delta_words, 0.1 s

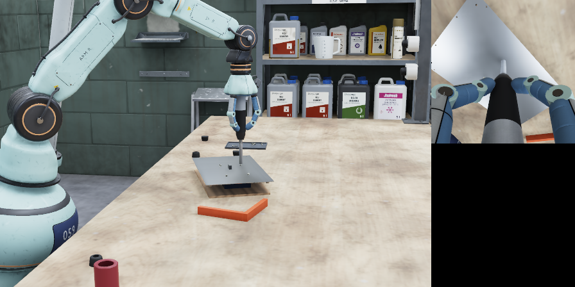R 70 324 1743, 0 100 -2, 42 -1 -91, 24, tips 0 -19 146, 16 10 146, -18 11 146. Base. Camera 1244, 0 21 98, 100 1 0

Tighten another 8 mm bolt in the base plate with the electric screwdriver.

R left 1 down 2 tipaway 0 close 15t497527484i472483480m534476471 B500500500
